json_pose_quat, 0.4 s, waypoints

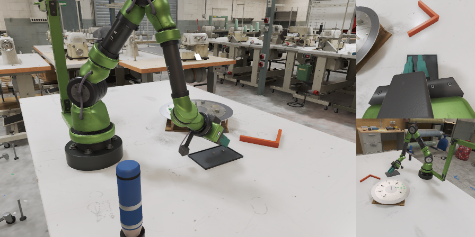R 357 -188 41, 78 12 -62, 15 -99 0, 13. Camera -172 -743 401, 51 79 -35, 84 -54 1
{"arm": {"position": [0.357, -0.188, 0.041], "rotation": [0.033, -0.896, -0.070, -0.437], "gripper": 0.013}}

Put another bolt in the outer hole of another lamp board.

{"arm": {"position": [0.358, -0.188, 0.020]}}
